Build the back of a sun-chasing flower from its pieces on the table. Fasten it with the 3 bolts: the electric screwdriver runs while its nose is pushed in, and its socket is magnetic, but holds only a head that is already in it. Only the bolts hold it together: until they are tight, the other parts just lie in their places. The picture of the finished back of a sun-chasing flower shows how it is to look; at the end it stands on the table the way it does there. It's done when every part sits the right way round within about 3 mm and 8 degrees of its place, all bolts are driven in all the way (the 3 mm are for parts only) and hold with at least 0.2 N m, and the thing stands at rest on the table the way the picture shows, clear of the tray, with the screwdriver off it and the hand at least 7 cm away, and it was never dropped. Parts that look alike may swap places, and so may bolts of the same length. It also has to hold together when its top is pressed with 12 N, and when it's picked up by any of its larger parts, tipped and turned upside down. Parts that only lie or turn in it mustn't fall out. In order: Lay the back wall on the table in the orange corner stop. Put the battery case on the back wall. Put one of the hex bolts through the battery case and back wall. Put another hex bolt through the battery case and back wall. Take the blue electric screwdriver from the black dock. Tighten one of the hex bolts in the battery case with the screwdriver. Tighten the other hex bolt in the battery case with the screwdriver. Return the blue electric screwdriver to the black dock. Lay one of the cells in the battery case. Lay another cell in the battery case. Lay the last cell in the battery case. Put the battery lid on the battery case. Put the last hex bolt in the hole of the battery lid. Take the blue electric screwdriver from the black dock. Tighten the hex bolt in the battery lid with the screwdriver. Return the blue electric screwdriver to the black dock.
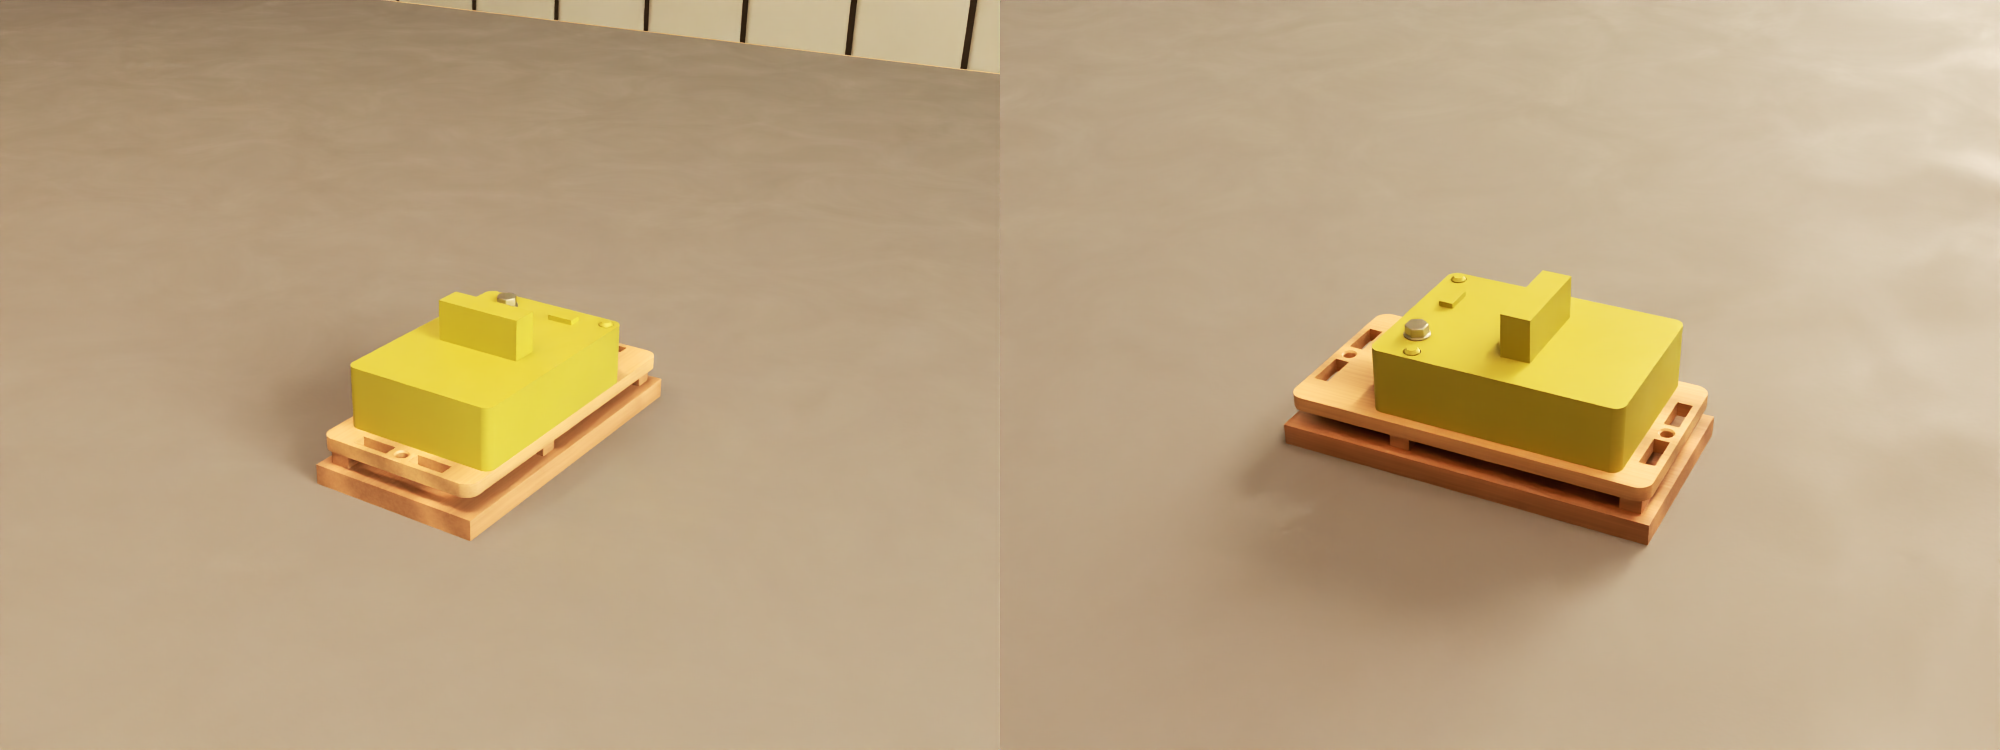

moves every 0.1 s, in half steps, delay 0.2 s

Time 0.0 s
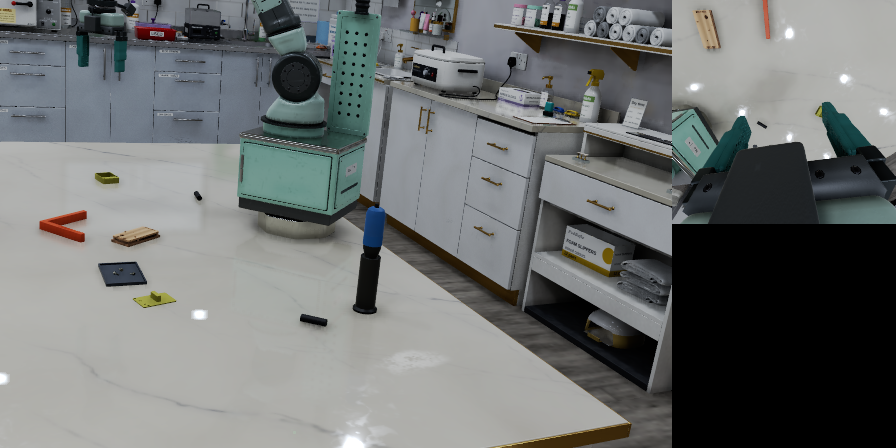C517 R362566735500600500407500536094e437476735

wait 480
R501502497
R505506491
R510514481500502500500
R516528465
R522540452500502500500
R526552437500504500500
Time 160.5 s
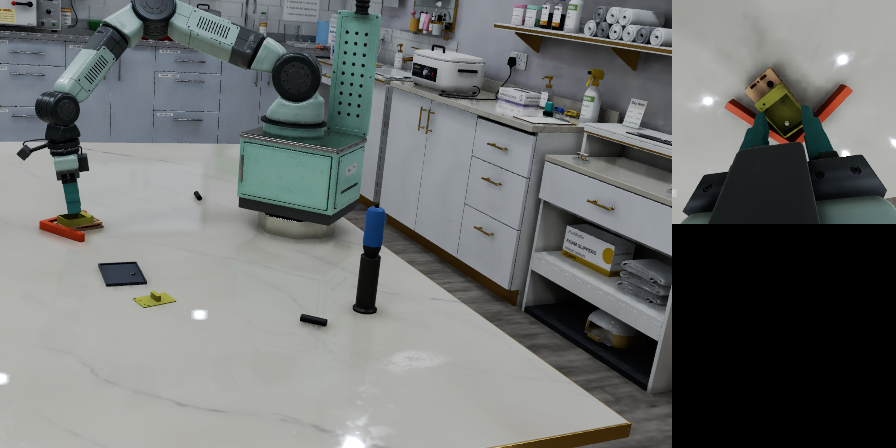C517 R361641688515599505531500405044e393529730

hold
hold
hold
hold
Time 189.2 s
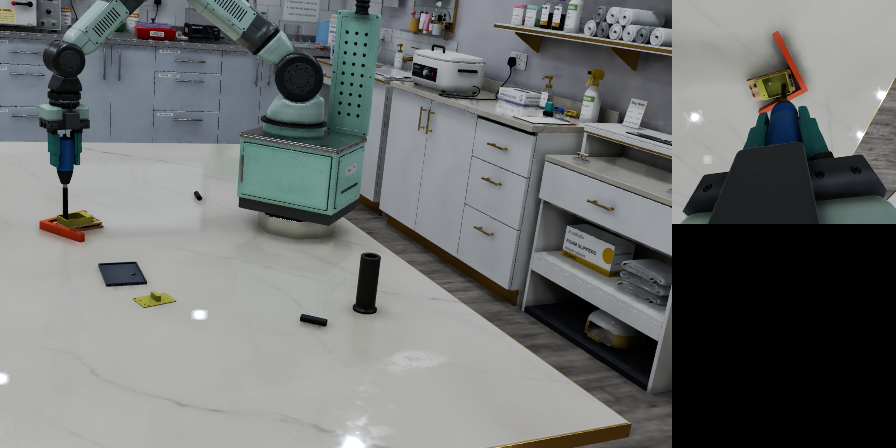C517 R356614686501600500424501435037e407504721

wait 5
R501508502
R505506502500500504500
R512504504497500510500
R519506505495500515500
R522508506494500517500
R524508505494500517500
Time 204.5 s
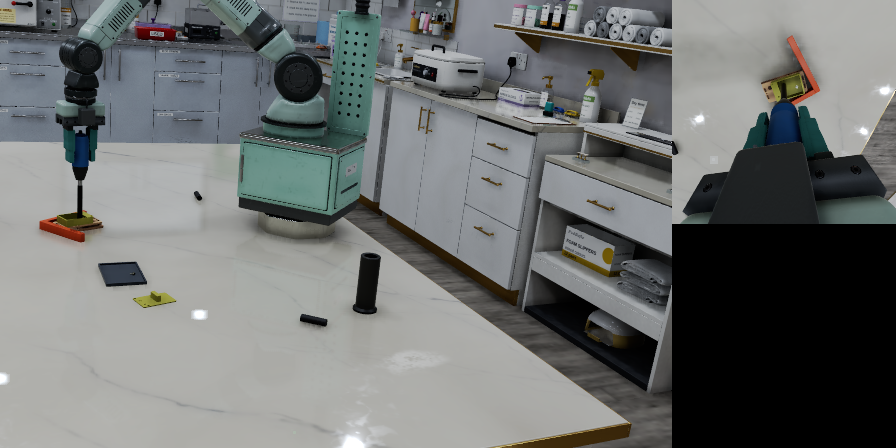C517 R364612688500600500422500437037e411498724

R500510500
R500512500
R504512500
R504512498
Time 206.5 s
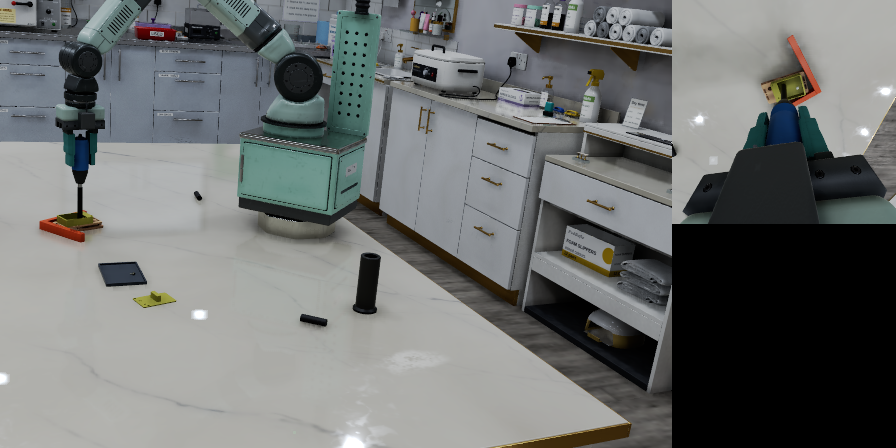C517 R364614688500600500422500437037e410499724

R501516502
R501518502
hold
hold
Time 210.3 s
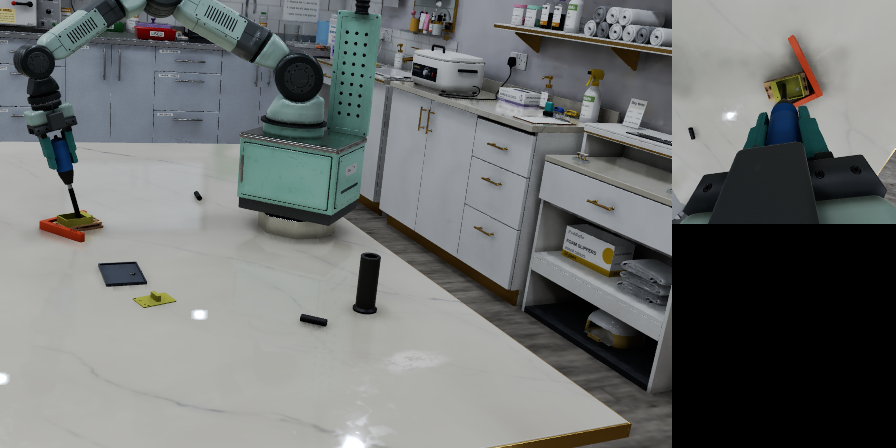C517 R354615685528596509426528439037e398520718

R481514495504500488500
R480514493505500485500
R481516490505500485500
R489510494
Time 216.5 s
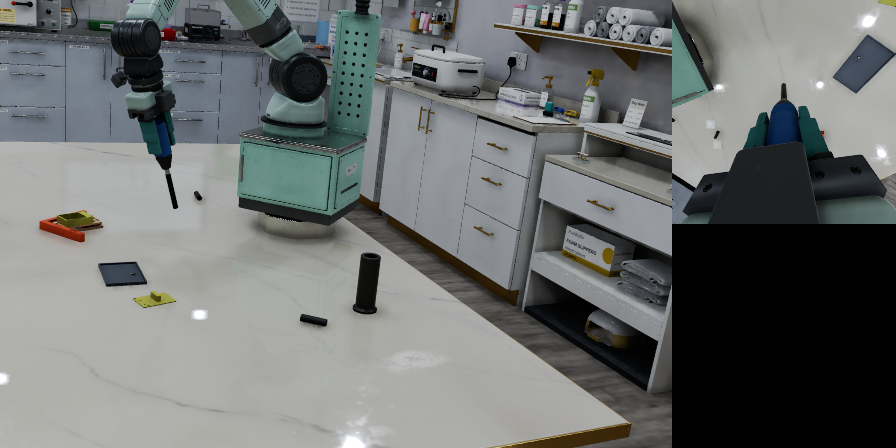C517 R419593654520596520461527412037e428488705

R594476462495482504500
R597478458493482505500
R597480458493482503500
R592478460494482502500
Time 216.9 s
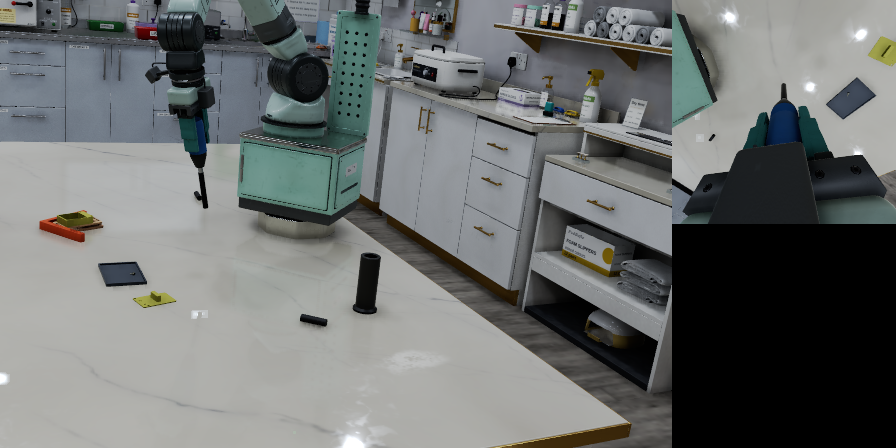C517 R442587645513597519474522406037e441482699

R589480459494482502500
R590484457494482502500
R591486454493482503500
R591488454493482503500
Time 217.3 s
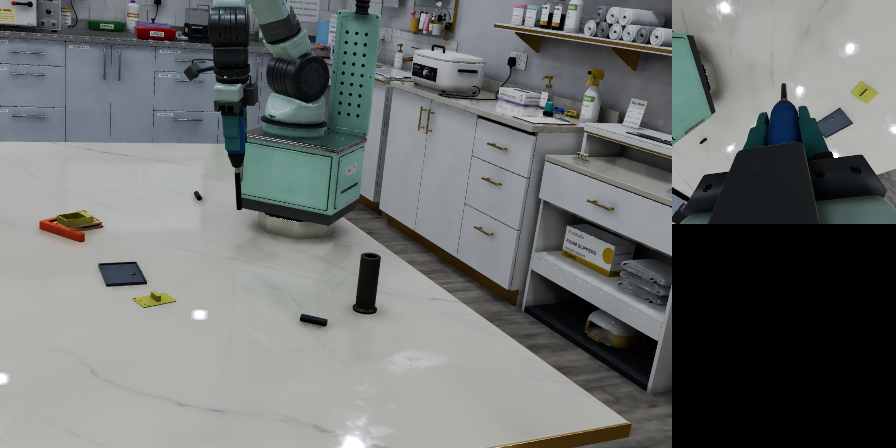C517 R459584637509598516485517403037e447481696

R593488453494482502500
R592488456494482502500
R593488458492482501500
R597488458492482501500e533518459
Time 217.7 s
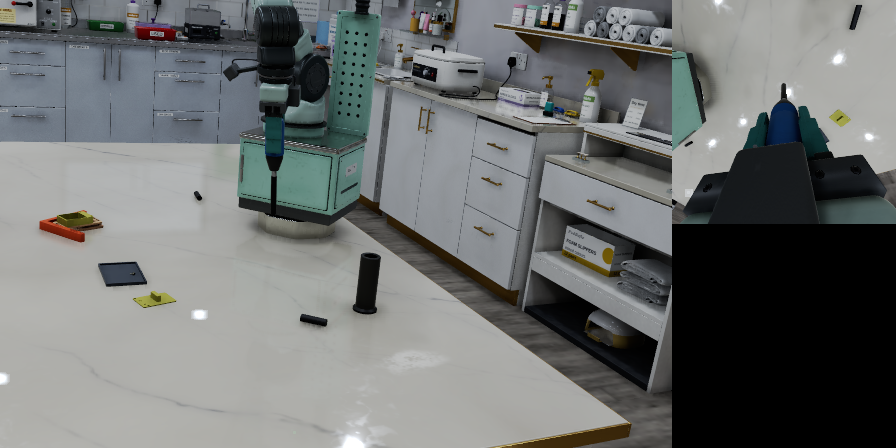C517 R481581626504599512500512401037e456483685

R596488461492482501500
R599490462492480501500
R593492462492482501500
R596492459494482500500
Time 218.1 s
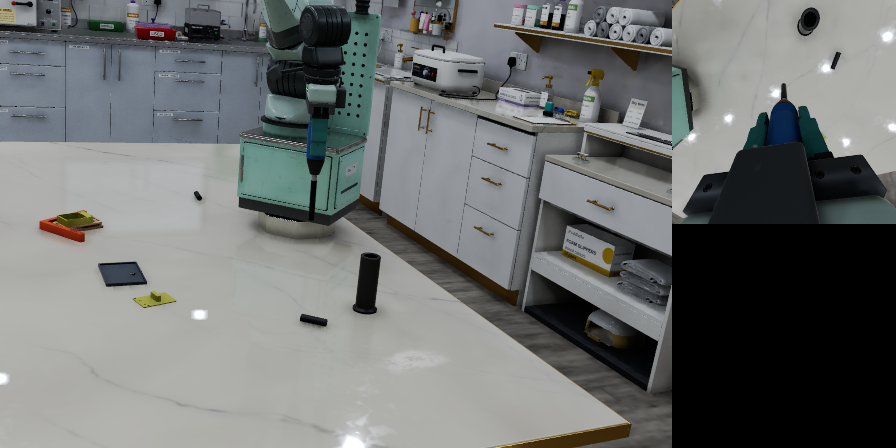C517 R502579618502600507513507401037e464487677

R585498459494484500500
R574508465494484500500
R559520476496488500500
R537534485497494499500
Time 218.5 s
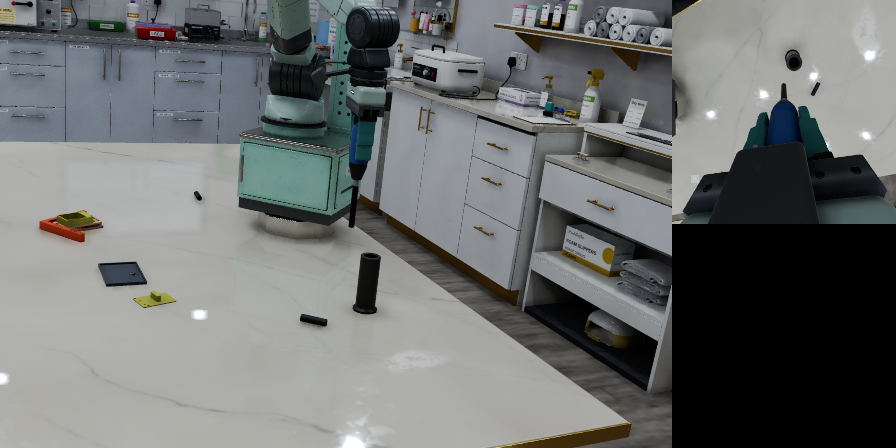C517 R521579610500600502526502403037e474493668

R519546494497498499500
R504556500498498501500
R499560503
R497566503
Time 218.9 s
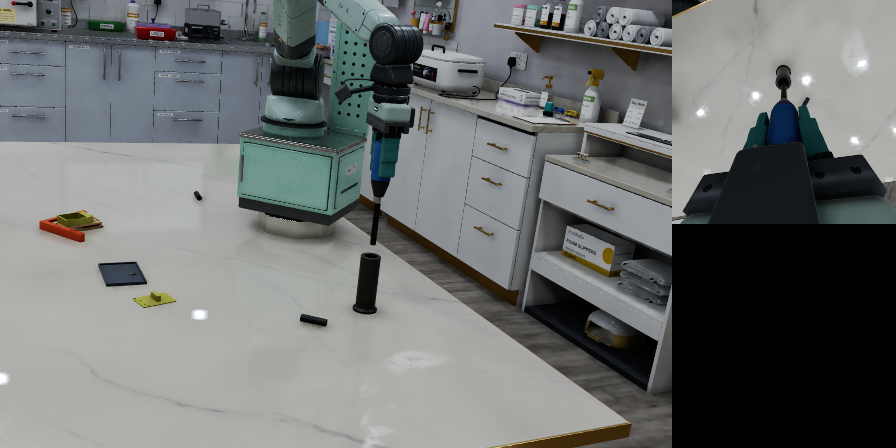C517 R528587607500600500530500405037e478498663

R498568501
R499568498
R498562496
R499556498
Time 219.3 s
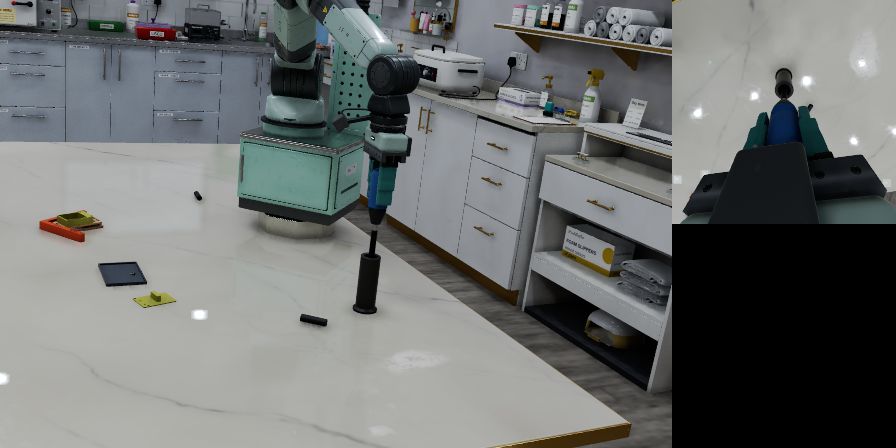C517 R528602608500600500531500405037e479504659

R499540498
R500522500
R498508501
hold
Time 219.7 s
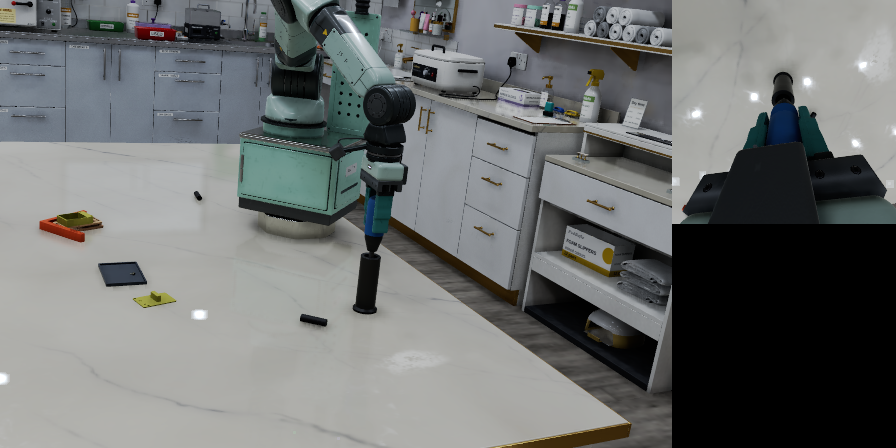C517 R528612607500600500531500405037e480509656

hold
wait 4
R500500500
R500502500
R500506500
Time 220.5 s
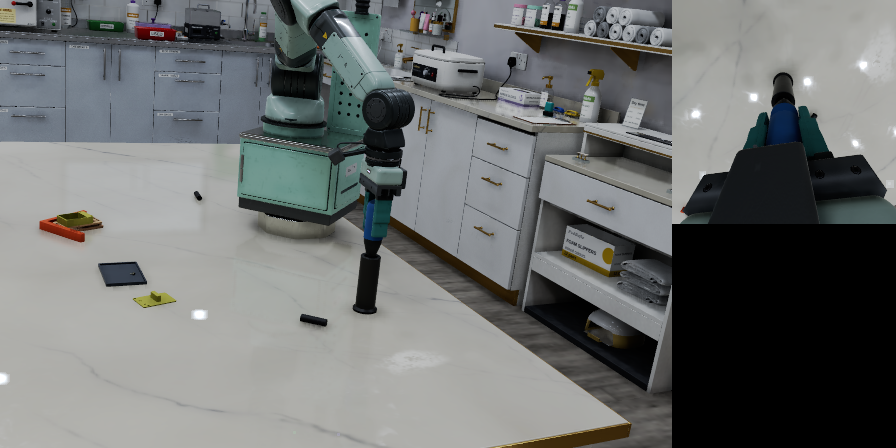C517 R527613607500600500531500405037e480509656

R500508500
R498508501
R498506501
R500506500
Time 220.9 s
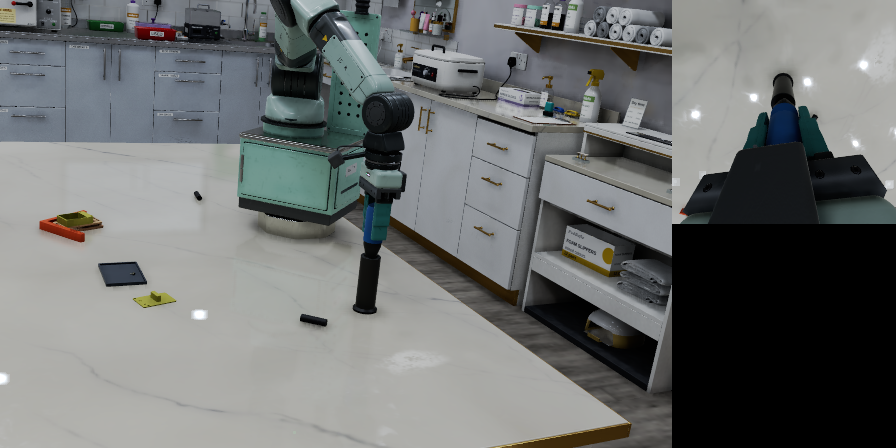C517 R527615607500600500531500405037e480510655

R500508500
R500506500
R499496498
hold
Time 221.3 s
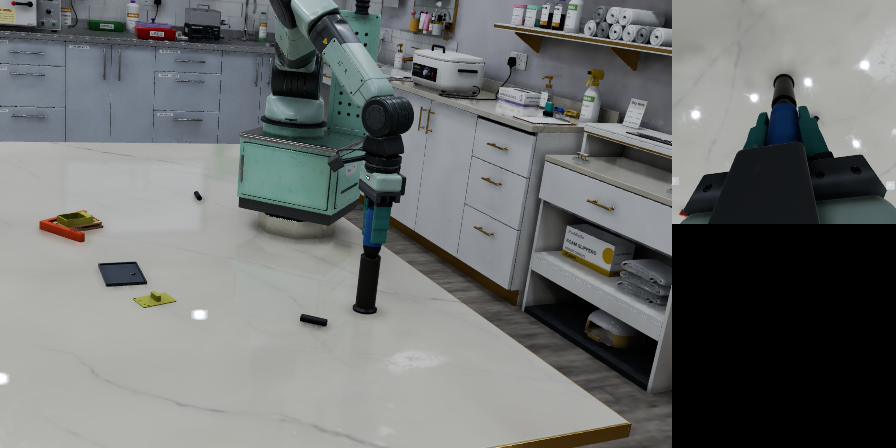C517 R528616607500600501531501405037e481511655

hold
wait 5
R499498498500500500521
hold
R499498498498500501500
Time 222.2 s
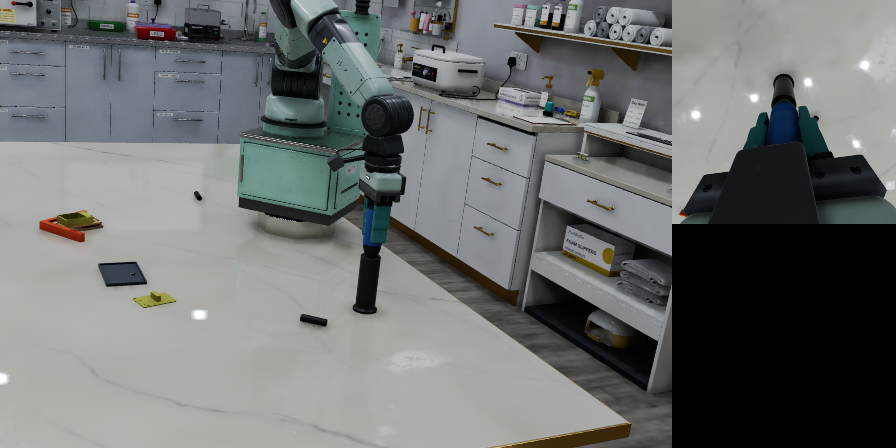C517 R527616607500600501531501405037e480511655

hold
hold
hold
hold
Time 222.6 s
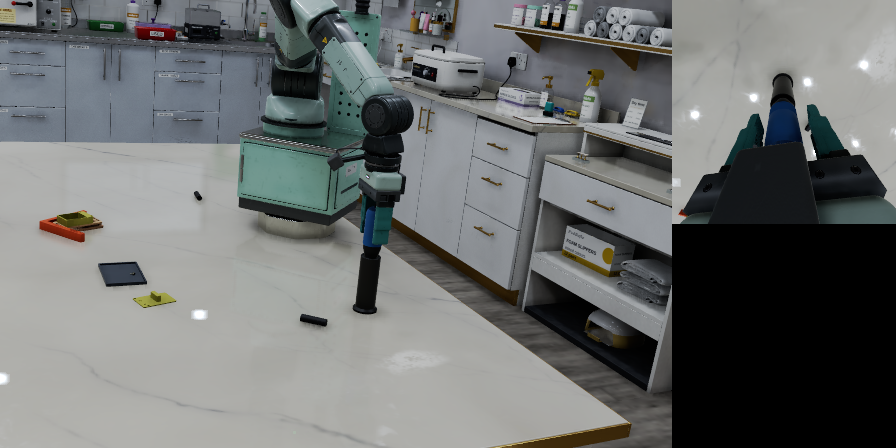C517 R527616607500600500531500405058e480510655

R500486500
R501470502
R501452502
R501440502
R501434502
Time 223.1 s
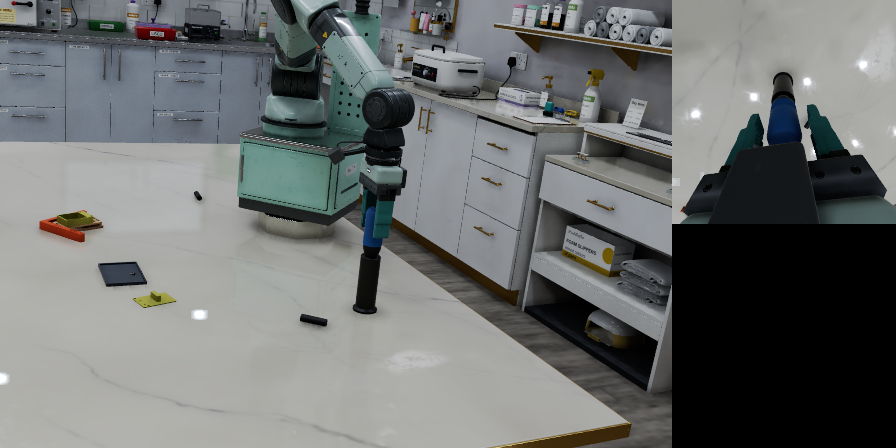C517 R527610607500600500531500405058e480507657

R503434501
R503444501
R500462500
R500482500
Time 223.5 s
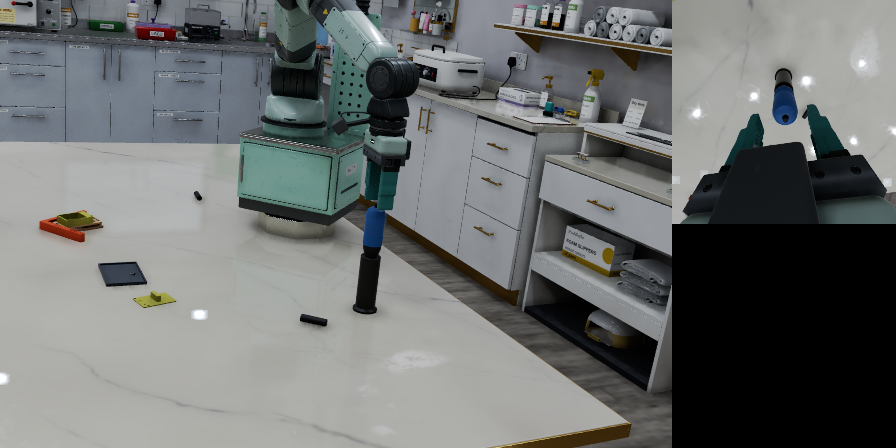C517 R528598607500600500531500405058e479502660

R500494500
hold
hold
hold
hold
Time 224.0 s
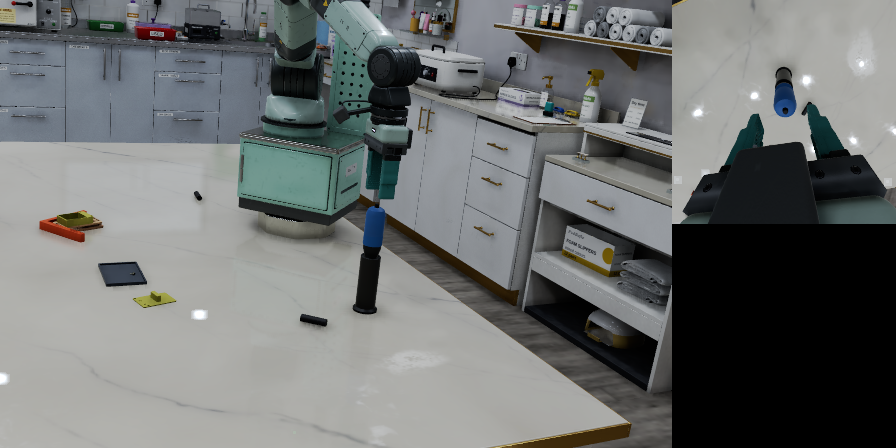C517 R528594608500600500531500405058e479500662

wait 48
R497494499500502500500
R492486497501504497500
R483478490500508496500
R471470482501516493500
R458476472503524490504
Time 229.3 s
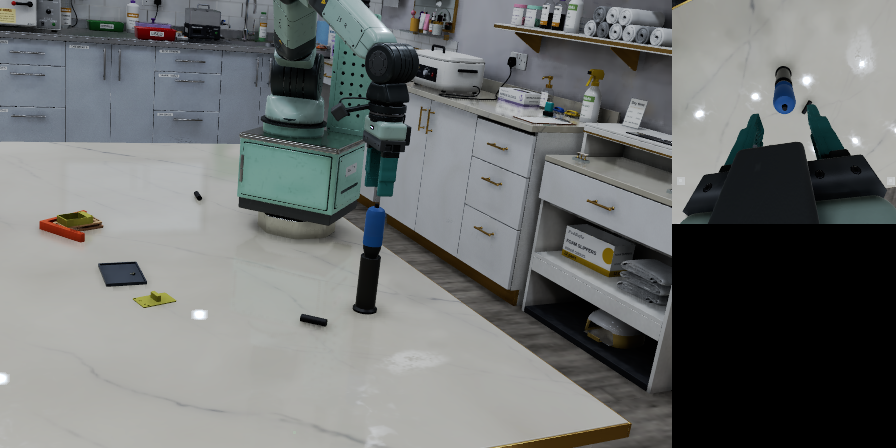C517 R526591607502600500528500404058e477499663

R448492463504532488500
R446518462503532486500
R446544462501532487500
R452566468499528487500
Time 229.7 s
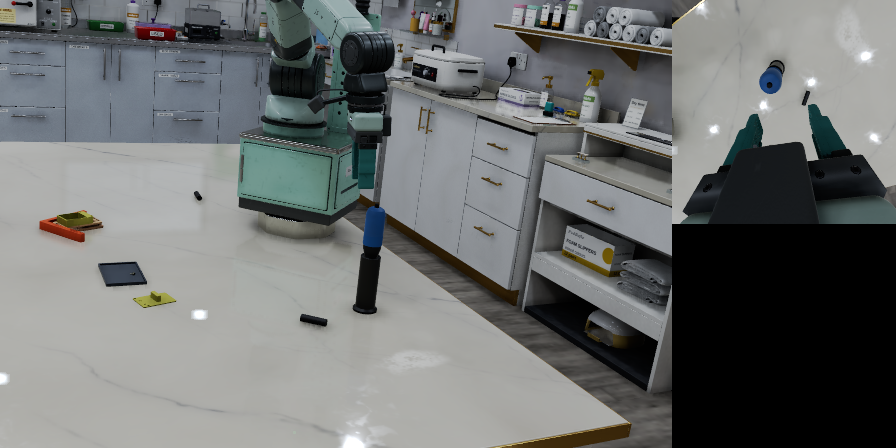C517 R516590600510599501507500400062e470500663

R457578470498526490500
R463586474499522492500
R469588476499518492500
R474588478499516492503
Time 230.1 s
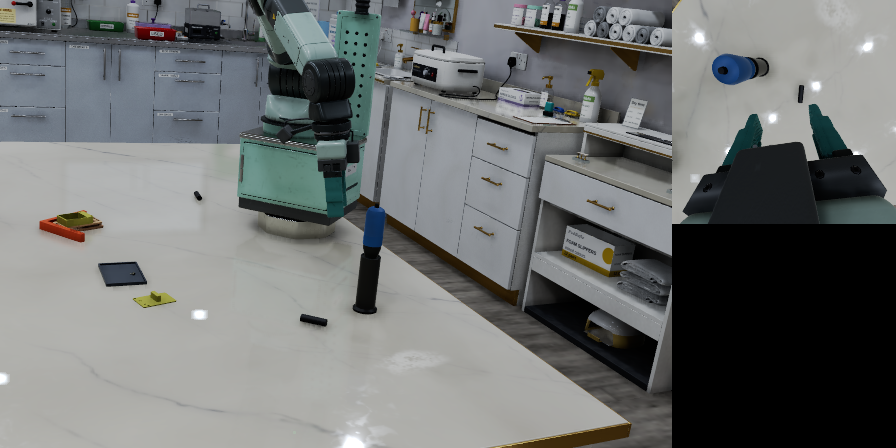C517 R507605593518598498488501401062e463509658

R475586482498516494500
R479590485498514494500
R479594485498512494494
R479592487498510496500
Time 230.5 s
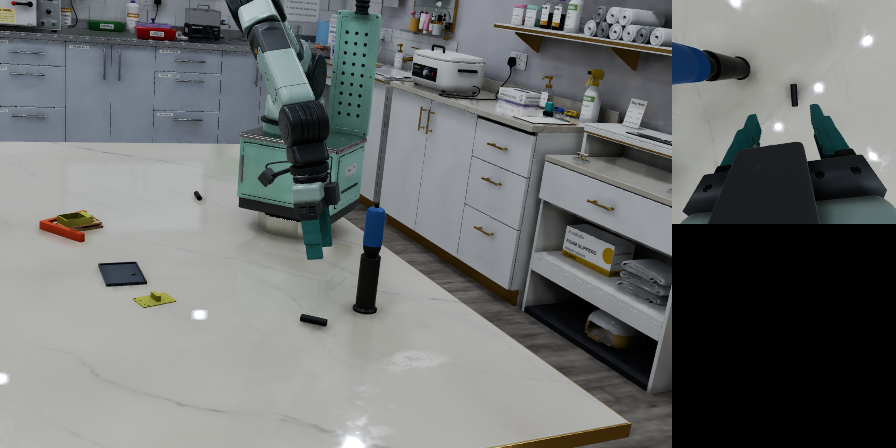C517 R502622589522598496478501402065e460517653

R483580490498508496500
R490560491498506496500
R491540495499504498500
R497522497
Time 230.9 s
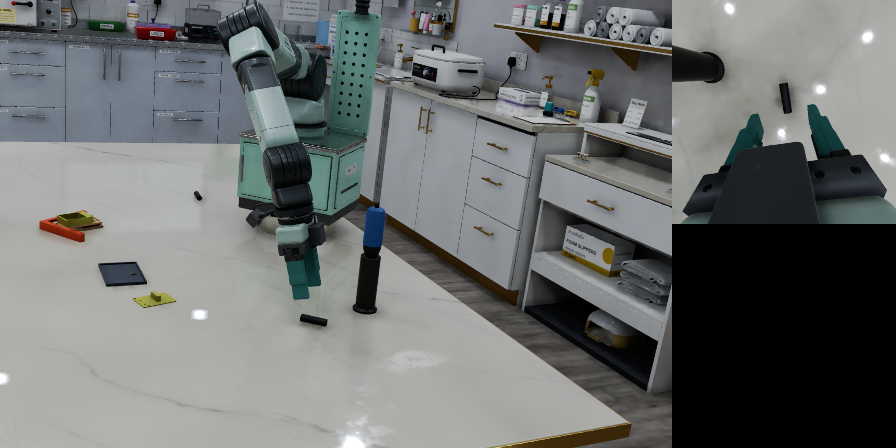C517 R498641587525597493471501404059e458533648

R499508498498502501500
hold
hold
hold
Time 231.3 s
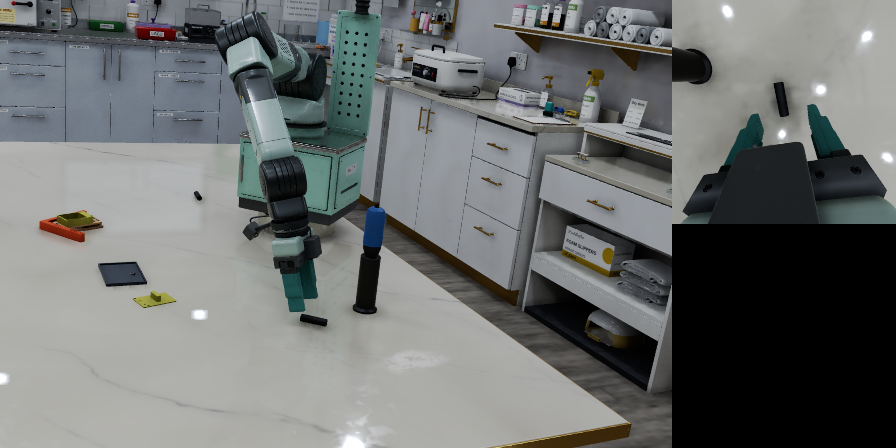C517 R498644586525597492470500405059e458534648

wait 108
R501500502501500502460
R503502501502500506460
R509502501504500509460
R513502499505500513460
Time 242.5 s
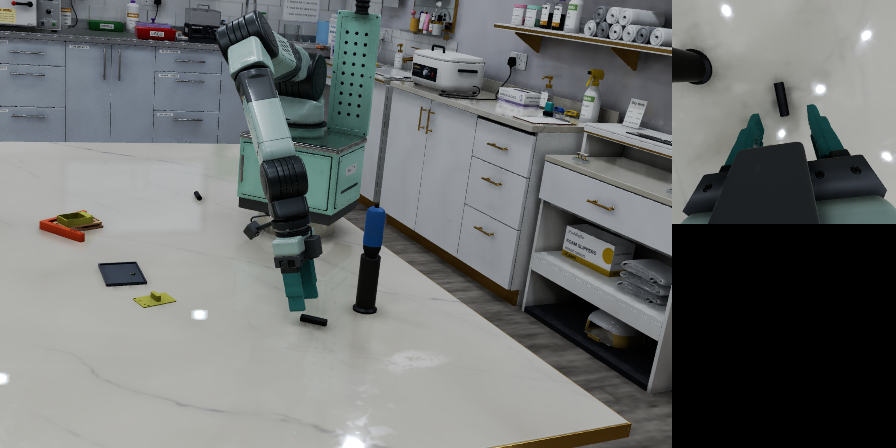C517 R498644586523597493470500405043e459534647

R514504498505500517471
R514504498506500519500
R513504499506500519500
R511504500506500519500
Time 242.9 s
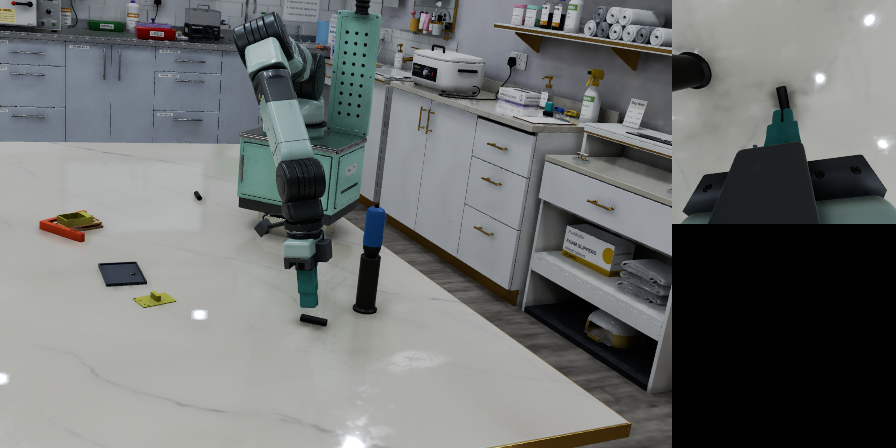C517 R501645586512599497470500405000e469534645

R511508500504500516500
R506512500504500509500
R502514499502500506500
R501514502
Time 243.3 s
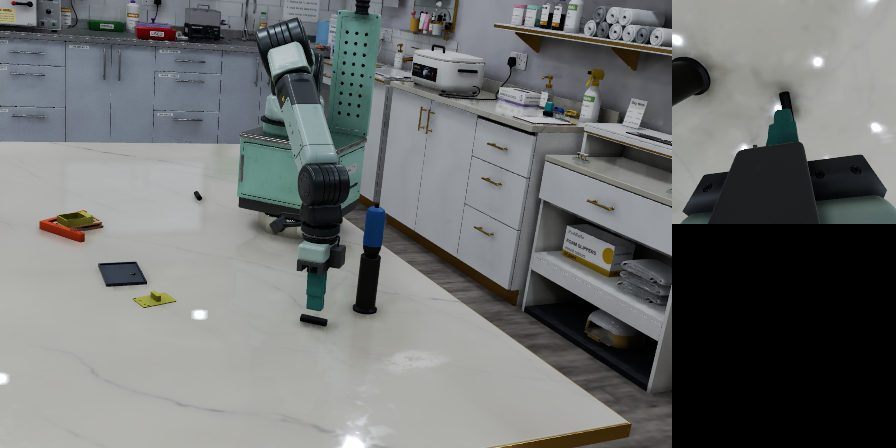C517 R503646586502600500470500405000e476535645

R500508500
hold
R500500500
hold
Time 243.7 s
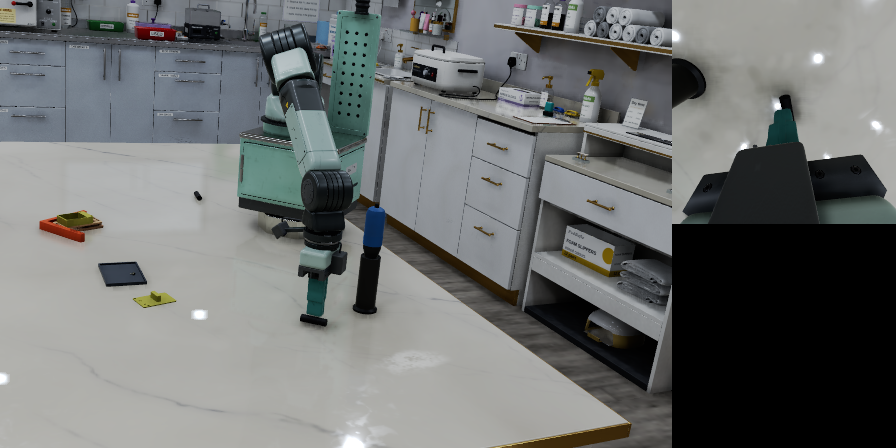C517 R503648586500600500470500405000e478538644

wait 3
R500502500
R500504500
R500506500
hold
R500504500
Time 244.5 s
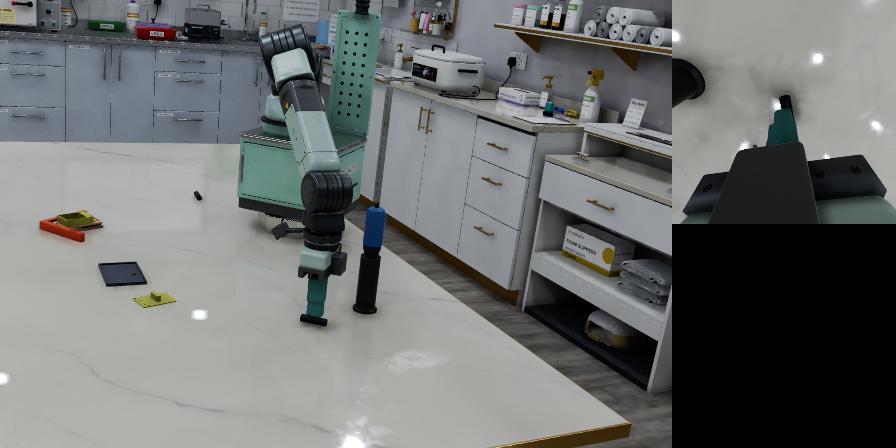C517 R503649586500600500470500405000e478538644

R500504500
R500500500
R501500502
hold
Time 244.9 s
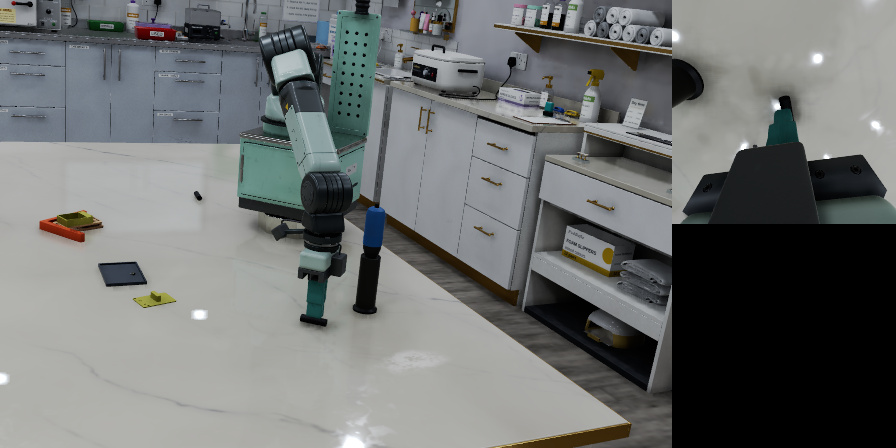C517 R503649586500600500470500405000e478538644

hold
hold
hold
hold
hold
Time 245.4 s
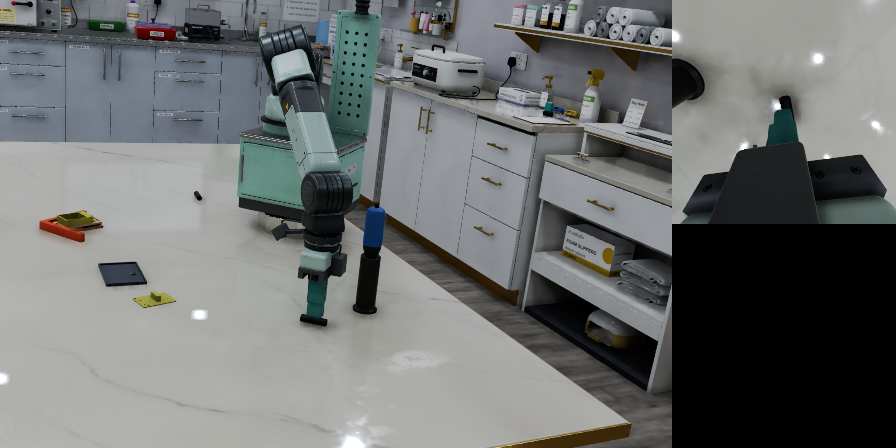C517 R503649586500600500470500405000e478538644

hold
R499500498
R498502496
R500502494
R498502490
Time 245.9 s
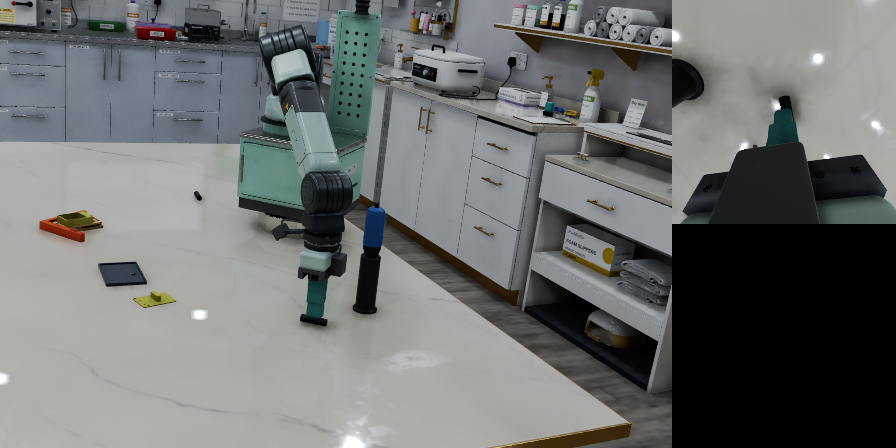C517 R503649586500600500470500405000e478538644

R497502488
R497502488
R497502488
R497502486
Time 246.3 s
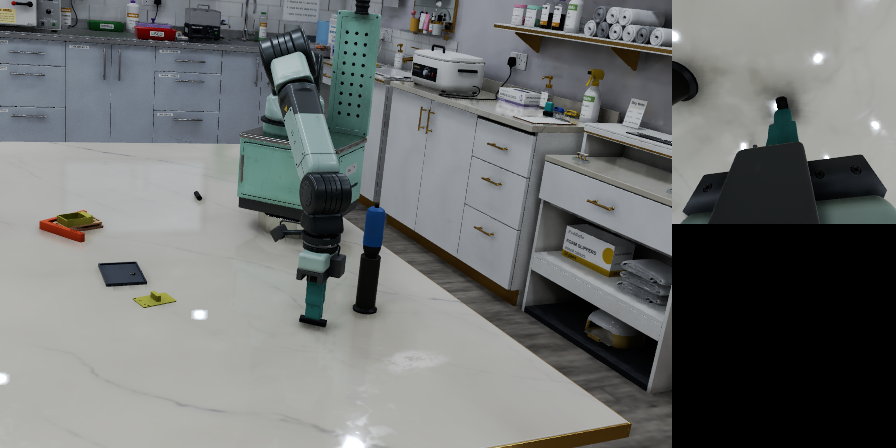C517 R502649584500600500470500405000e478540643

R497502488
R498502490
hold
hold
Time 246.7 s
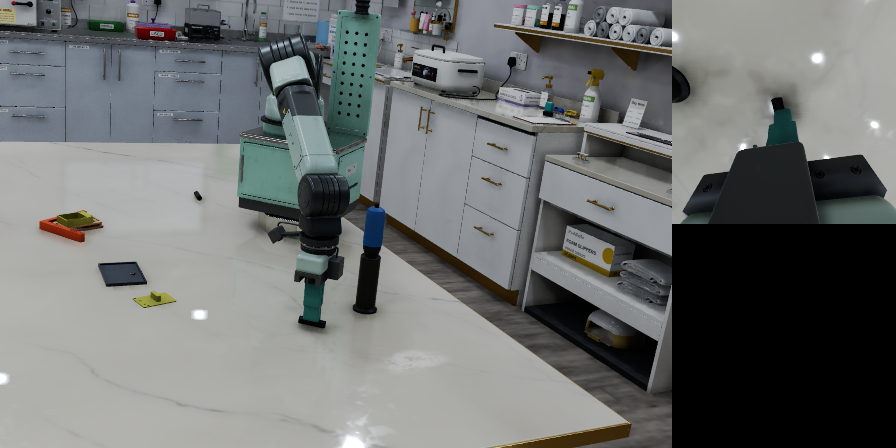C517 R502649581500600500470500405000e478542643

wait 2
R502500499
R502498499
hold
R500496500
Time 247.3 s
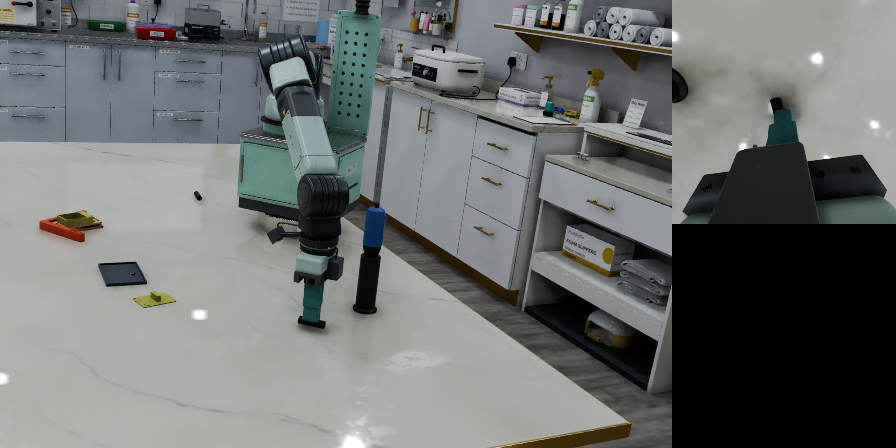C517 R502649581500600500470500405000e478543643

R500494500
R500492500
R500494500
R500496500
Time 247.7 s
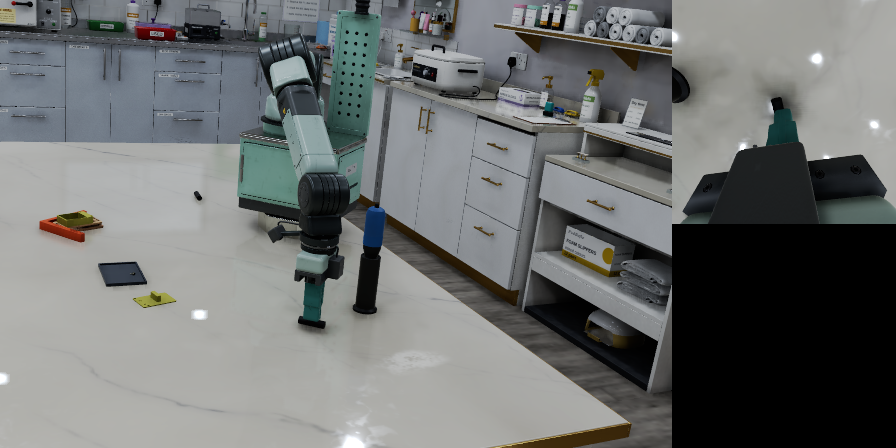C517 R502648581500600500470500405000e478542643

hold
hold
hold
hold
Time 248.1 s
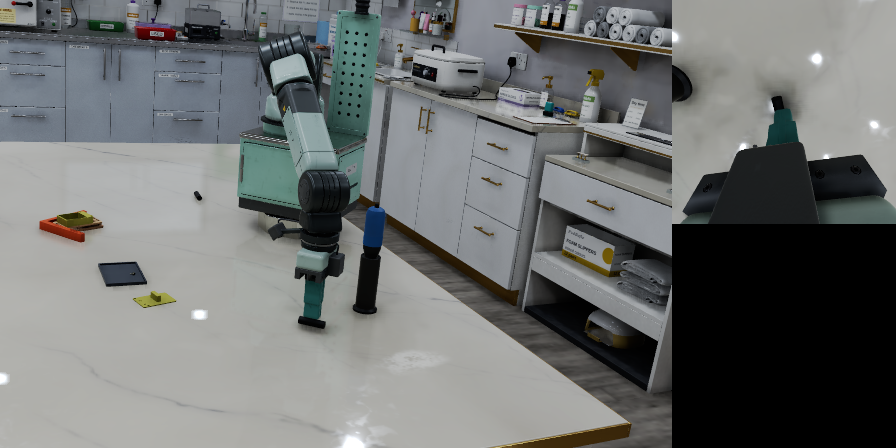C517 R502647581500600500470500405000e478541643

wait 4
R500496500
R498490501498500496500
R493486505495500489500
R486486508494500481540
R480488510492500475540
R480492510491500473540
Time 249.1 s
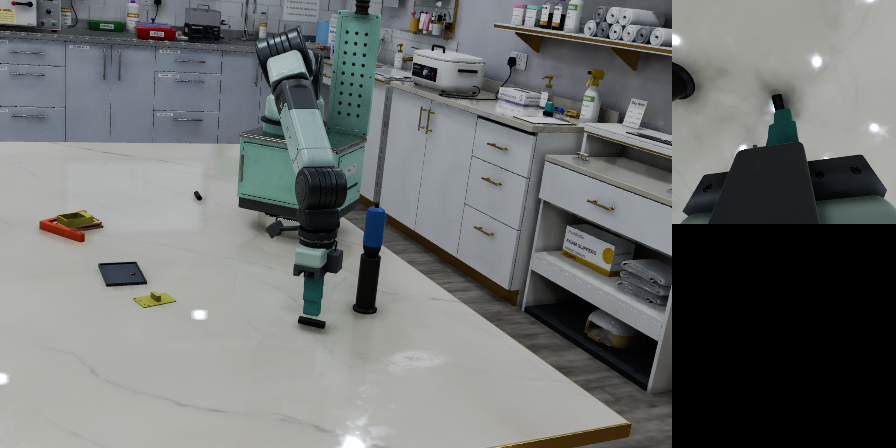C517 R501645582505600498470500405000e473538644

R485496510493500477540
R490500508495500483540
R495500504498500490528
hold
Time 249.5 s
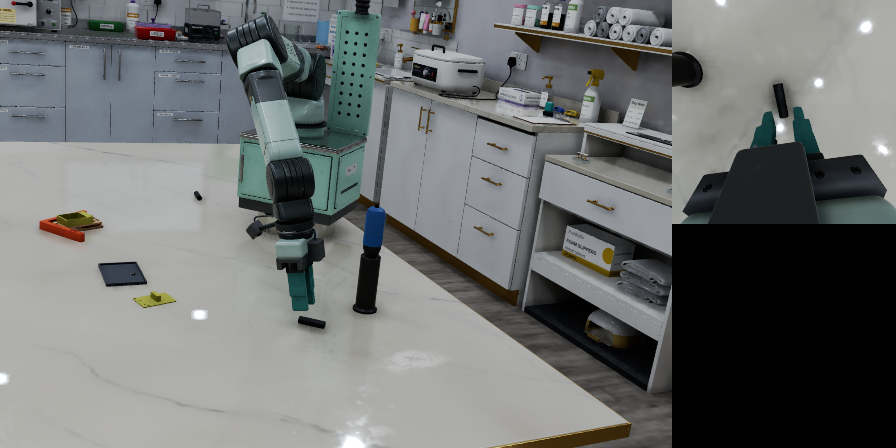C517 R497644584522597493470500405039e459536647

hold
hold
hold
R500500500
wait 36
R500500500501506502500
R502500499501514502500
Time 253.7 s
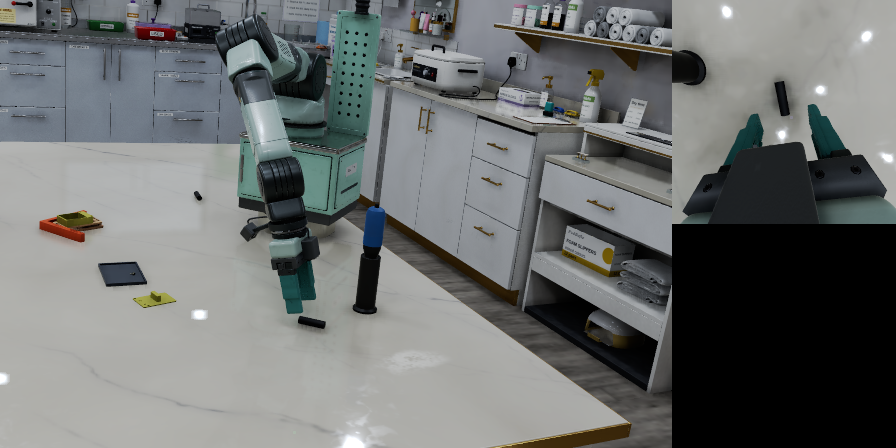C517 R497644584525597493470501405060e458536647

R503502497502528504500
R503504497503540507500
R505502496504550509500
R504502494506558510500
